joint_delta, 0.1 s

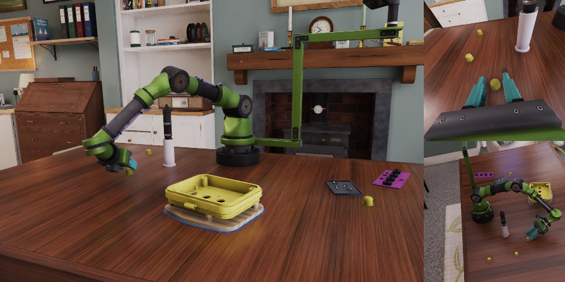R joints 22 65 -14 67 -65 119 -76, 288 -304 36, -85 -16 -51, -18 98 0, 36. Camera 1210 401 343, -90 -38 -20, -38 92 -2

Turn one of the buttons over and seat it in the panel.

R505506505507507481517500
